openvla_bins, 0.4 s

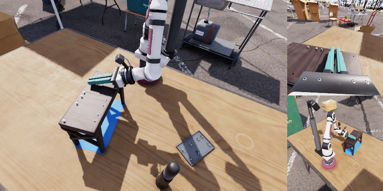R -206 -58 574, -97 10 23, 8 -74 67, 6. Camera 619, 7 -65 -76

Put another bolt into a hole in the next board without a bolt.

127 130 130 128 128 128 10
